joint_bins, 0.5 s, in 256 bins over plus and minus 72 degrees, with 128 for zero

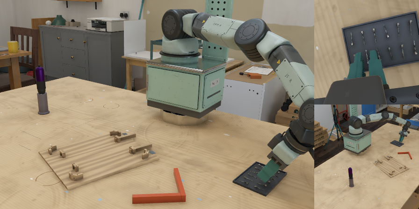R joints -72 88 -38 39 28 86 148, 315 438 39, -7 -47 -88, -99 15 0, 13. Camera 1094 614 485, -78 -53 -33, -57 82 2

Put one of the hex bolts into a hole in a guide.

129 131 129 125 128 127 128 34
